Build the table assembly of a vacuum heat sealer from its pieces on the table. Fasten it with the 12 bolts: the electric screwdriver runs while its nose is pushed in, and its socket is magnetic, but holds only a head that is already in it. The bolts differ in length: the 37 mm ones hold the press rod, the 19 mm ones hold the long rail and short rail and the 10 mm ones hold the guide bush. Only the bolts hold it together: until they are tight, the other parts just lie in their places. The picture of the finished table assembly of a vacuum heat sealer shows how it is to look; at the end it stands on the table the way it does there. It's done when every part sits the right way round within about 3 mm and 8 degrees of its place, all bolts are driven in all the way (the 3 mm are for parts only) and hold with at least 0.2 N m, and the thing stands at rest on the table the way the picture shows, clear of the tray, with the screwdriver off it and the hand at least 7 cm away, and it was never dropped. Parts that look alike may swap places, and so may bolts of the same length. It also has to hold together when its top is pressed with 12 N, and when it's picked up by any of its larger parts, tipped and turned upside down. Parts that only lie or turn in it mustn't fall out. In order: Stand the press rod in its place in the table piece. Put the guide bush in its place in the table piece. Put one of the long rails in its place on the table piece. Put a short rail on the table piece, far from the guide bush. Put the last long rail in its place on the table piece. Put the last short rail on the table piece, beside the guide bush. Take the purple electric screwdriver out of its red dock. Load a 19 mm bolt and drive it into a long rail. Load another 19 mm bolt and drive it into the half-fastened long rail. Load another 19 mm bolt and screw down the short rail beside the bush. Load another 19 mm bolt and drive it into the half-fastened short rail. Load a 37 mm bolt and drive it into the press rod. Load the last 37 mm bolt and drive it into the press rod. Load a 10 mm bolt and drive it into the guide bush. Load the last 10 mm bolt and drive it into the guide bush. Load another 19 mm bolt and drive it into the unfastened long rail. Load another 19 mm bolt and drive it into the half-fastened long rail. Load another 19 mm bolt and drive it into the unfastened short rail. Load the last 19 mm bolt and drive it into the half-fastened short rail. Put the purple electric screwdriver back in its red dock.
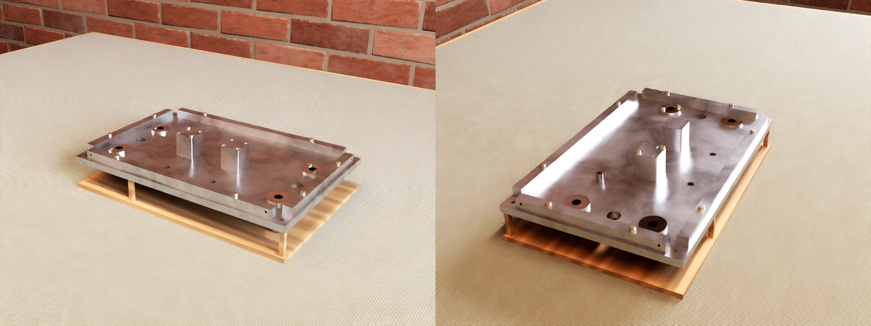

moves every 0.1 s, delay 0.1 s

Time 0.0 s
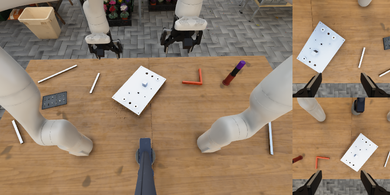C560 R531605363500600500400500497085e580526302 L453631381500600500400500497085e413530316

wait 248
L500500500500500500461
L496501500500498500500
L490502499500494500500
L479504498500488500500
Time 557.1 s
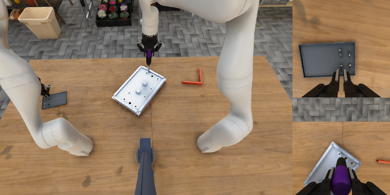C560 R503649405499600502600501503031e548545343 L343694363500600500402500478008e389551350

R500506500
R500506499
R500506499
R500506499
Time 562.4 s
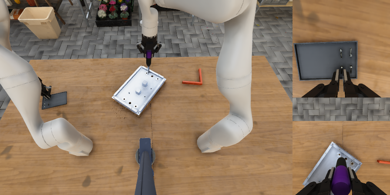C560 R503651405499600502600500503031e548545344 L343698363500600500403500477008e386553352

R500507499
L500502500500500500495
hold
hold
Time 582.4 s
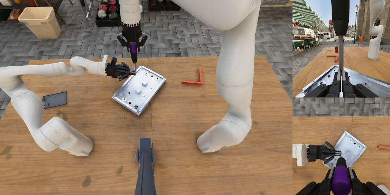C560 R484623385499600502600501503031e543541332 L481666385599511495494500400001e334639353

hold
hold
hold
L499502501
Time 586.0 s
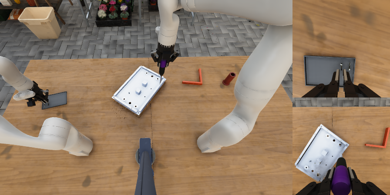C560 R521642380499600502600501503031e564531320 L345693352501600500405501469008e327574287

hold
hold
hold
hold
hold
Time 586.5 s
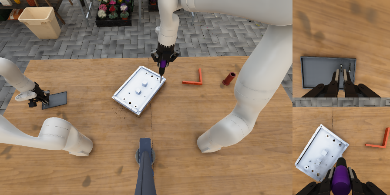C560 R521642380499600502600501503031e564531320 L346694353500600500405500469008e327574287

hold
hold
hold
hold
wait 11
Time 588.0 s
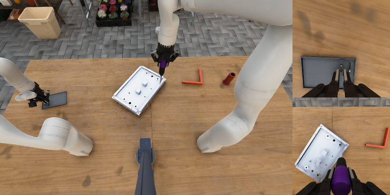C560 R521642380499600502600501503031e564531320 L346694353500600500405500469008e327574287

hold
hold
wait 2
R501501500
R501502500
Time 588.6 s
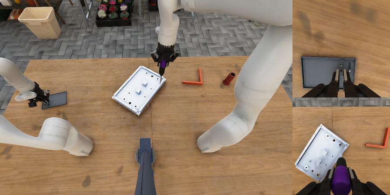C560 R521642380499600502600501503031e564531320 L346694353500600500405500469008e327574287

R501503500
R500502500
R500501500
R500501500
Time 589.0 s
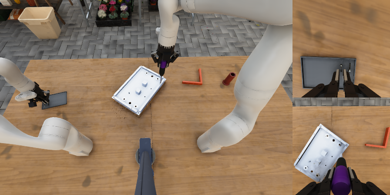C560 R521644380499600502600501503031e564531321 L346694353500600500405500469008e327574287

R500503500
R500505500
R500505500
hold
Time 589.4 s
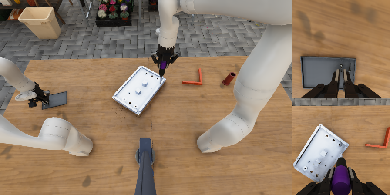C560 R521646380499600502600501503031e563531321 L346694353500600500405500469008e327574287

R500501499
R500501500
R500501500
R500501500
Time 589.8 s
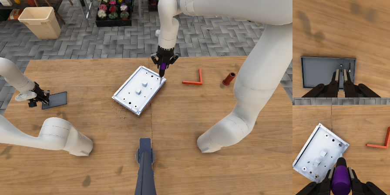C560 R521647380499600502600501503031e563531322 L346694353500600500405500469008e327574287

R501501500
R500499500
hold
hold
hold
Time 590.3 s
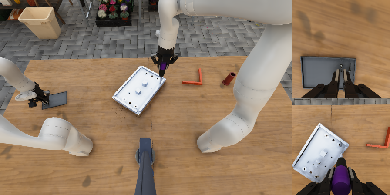C560 R521647380499600502600501503031e563531322 L346694353500600500405500469008e327574287

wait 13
R500501500
R499503500
R499504500
R500505500
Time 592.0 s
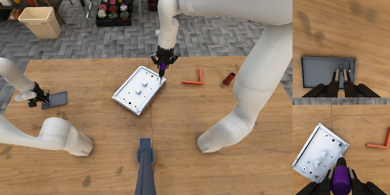C560 R521647380500600502600500503031e563531322 L346694353500600500405500469008e327574287

hold
R500505499
R500505499
hold
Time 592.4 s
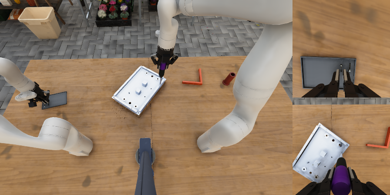C560 R521647380500600502600500503031e563531322 L346694353500600500405500469008e327574287

hold
R500504500
hold
hold
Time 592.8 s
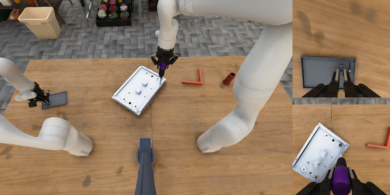C560 R521647380500600502600500503031e563531322 L346694353500600500405500469008e327574287

hold
R500505500
hold
R500505500
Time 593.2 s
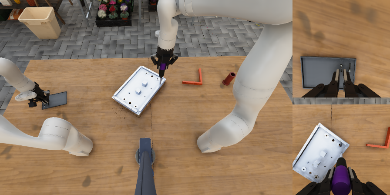C560 R521647380500600502600500503031e563532322 L346694353500600500405500469008e327574287

R500505499
hold
R500505499
R500505500
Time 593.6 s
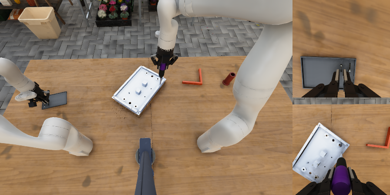C560 R521648380500600502600500503031e563531322 L346694353500600500405500469008e327574287

hold
hold
hold
hold
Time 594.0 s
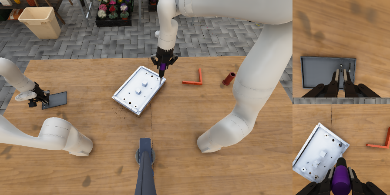C560 R521648380500600502600500503031e563532322 L346694353500600500405500469008e327574287

hold
hold
hold
R500505499
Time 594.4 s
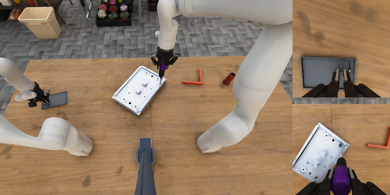C560 R521648380500600502600500503031e563532322 L346694353500600500405500469008e327574287

hold
hold
R500505500
hold
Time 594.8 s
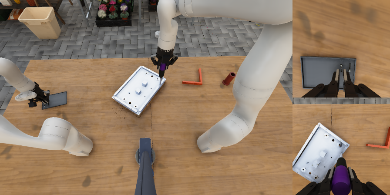C560 R521648380500600502600500503031e563532322 L346694353500600500405500469008e327574287

hold
hold
hold
hold
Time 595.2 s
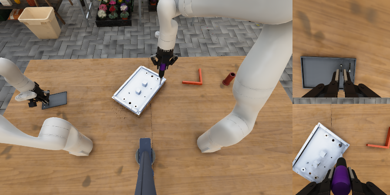C560 R521648380500600502600500503031e563532323 L346694353500600500405500469008e327574287

hold
hold
hold
hold
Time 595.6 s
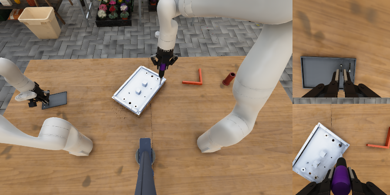C560 R521648380500600502600500503031e563532323 L346694353500600500405500469008e327574287

hold
hold
hold
hold
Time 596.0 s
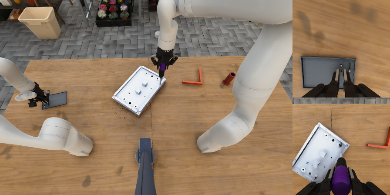C560 R521648380500600502600500503031e563532323 L346694353500600500405500469008e327574287

R500505499
hold
hold
hold
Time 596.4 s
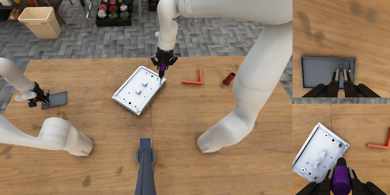C560 R521649380500600502600500503031e563532323 L346694353500600500405500469008e327574287

R500504500
L500502500
R500505500 L500504500500499500500
L500507500
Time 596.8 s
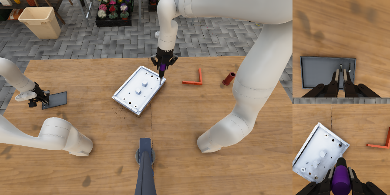C560 R521649380500600502600500503031e562532323 L345695353500600500405500469008e327574287

L500508500500499500500
L500508500500499500500
L500507501
L500505500
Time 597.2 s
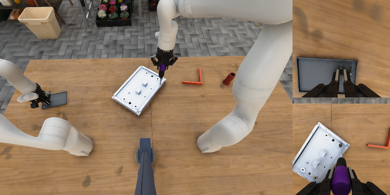C560 R521649380500600502600500503031e562532323 L345698353500600500405500468008e326576289

R500505500
L500502500500500500495
hold
hold
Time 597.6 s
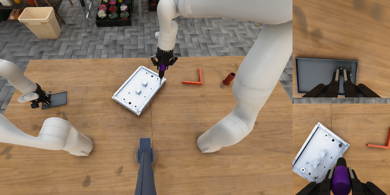C560 R521649380500600502600500503031e562532323 L345698353500600500405500468002e326576289

L500500500
hold
hold
hold
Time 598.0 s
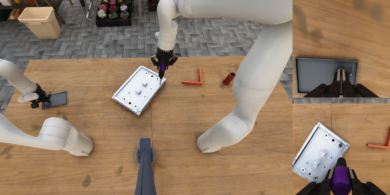C560 R521649380500600502600500503031e562532323 L345698353500600500405500468002e326576289

hold
hold
hold
hold
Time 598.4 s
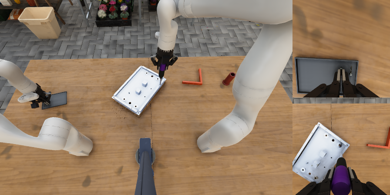C560 R521649380500600502600500503031e562532323 L345698353500600500405500468002e326576289

hold
hold
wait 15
L500499500
R500503499 L500495500
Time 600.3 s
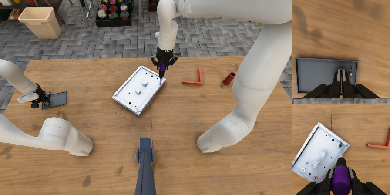C560 R521649380500600502600500503031e562532323 L345698353500600500405500468002e326576289

R500501499 L501493500
R500496500 L504487501500499499500
R500490500 L509481502500497497500
R497481501 L518477506499494493500
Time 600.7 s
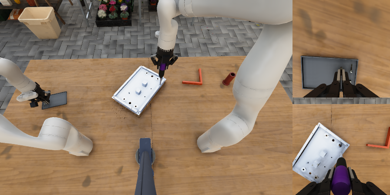C560 R521648380499600502600501503031e563531322 L347692353501600501406502466002e328573287

R492470501 L529481509498492489500
R481470502 L541486512497490486500
R471472503 L549490514497488484500e493512513
R460475506 L553491514496486482500
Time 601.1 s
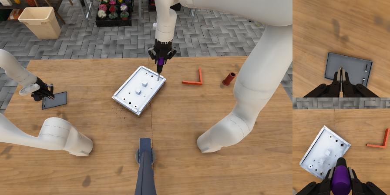C560 R514635381499600502600501503031e562531321 L363686358519598499414516452002e328573291

R455479508 L553491514495486482500
R452480509 L553491515494487482500
R454481508 L553493514493487481500
R460483506 L552493513493487481500
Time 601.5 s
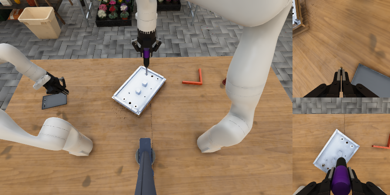C560 R494627384500600502600500503031e551537328 L385682364543590497431531434002e325579298

R467487504 L552493512492488482500
R477491502 L553493513491488482500
R486495501 L554493514490488482500
R494498501 L553492514490489482500
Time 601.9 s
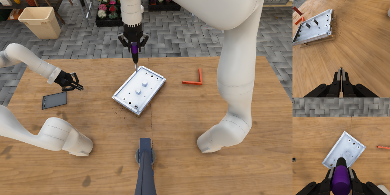C560 R484623385500600502600500503031e544540332 L407679369565576496453536420002e322588308

L552491514489490482500
L551490515488491482500
L552490516488491482500
L552490515488492482500
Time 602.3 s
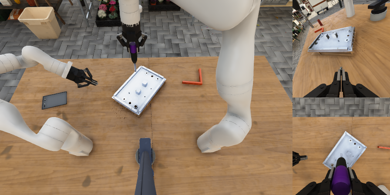C560 R483623385499600502600501503031e543541332 L428675376582557495473531409002e320601320

L553492513487492482500
L553492513486493482500
L552491513486494483500
L551490514486495483500
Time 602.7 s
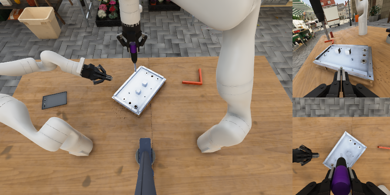C560 R484623385499600502600501503031e544541332 L450671381594534494488517402002e322619334

L550491513487496484500
L548493511489497487500
L545495508491498490500
L539498503494498493500
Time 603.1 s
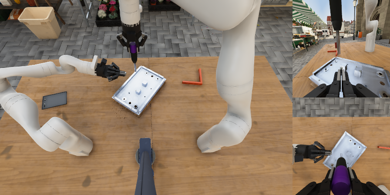C560 R484623385499600502600501503031e543541332 L470668386599514494493502400002e329637347

L532500500
L522501498
L513501498500500500500
L506501499
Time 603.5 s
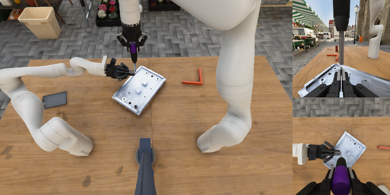C560 R484623385499600502600501503031e543541332 L480668386599511495495500400002e334642353

hold
hold
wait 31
L499499500
L499495500
